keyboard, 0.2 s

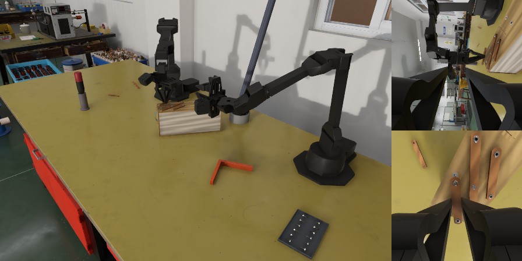R -134 513 1141, 1 100 -2, 70 -2 -72, 12. L 10 406 1003, -67 2 74, 2 100 0, 26. Camera 664, 0 50 86, 100 -1 0

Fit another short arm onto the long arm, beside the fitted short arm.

R> d5 f6 w3 x4
